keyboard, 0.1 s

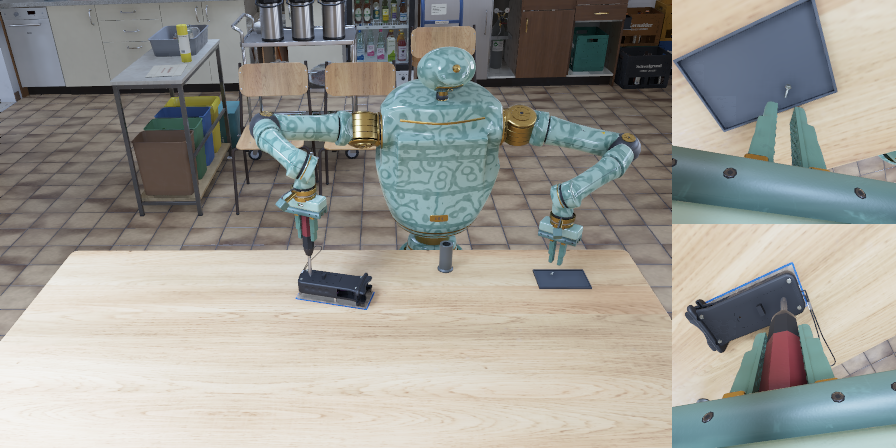R -114 881 1537, 1 100 2, -89 0 46, 30. L 608 1028 1597, -1 100 0, -78 -1 62, 15. Base. Camera 1078, -2 48 87, 100 4 0

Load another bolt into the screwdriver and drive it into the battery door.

R> x30
